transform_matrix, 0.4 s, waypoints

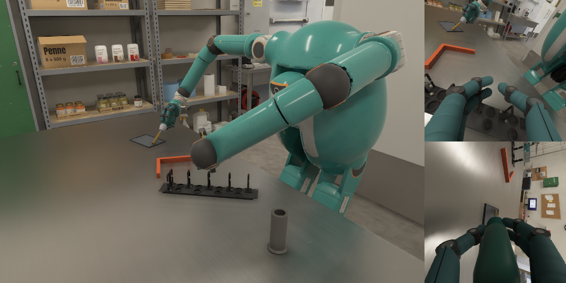R 358 -559 825, 70 58 -42, 33 26 91, 25, tips 0 -22 145, 12 19 146, -12 21 146. L 438 -8 864, -53 -71 -47, -85 48 23, 8, tips 0 13 146, 12 -12 147, -12 -13 147. Base. Camera 889 732 1259, -48 -80 -36, -85 52 -2
right matrix: -0.631 0.330 0.702 0.358 0.776 0.257 0.577 -0.559 0.010 0.909 -0.418 0.825; gripper: 0.025; thumb: 0.000 -0.022 0.145; index: 0.012 0.019 0.146; middle: -0.012 0.021 0.146
left matrix: -0.062 -0.849 -0.525 0.438 -0.519 0.477 -0.709 -0.008 0.852 0.229 -0.470 0.864; gripper: 0.008; thumb: 0.000 0.013 0.146; index: 0.012 -0.012 0.147; middle: -0.012 -0.013 0.147
base: 0.000 0.000 0.000

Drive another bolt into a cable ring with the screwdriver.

right matrix: -0.631 0.329 0.702 0.366 0.776 0.258 0.576 -0.551 0.008 0.909 -0.418 0.826; gripper: 0.010; thumb: 0.000 0.004 0.134; index: 0.012 0.001 0.139; middle: -0.012 -0.002 0.136
left matrix: -0.062 -0.849 -0.525 0.438 -0.519 0.477 -0.710 -0.008 0.853 0.229 -0.470 0.864; middle: -0.012 -0.012 0.147
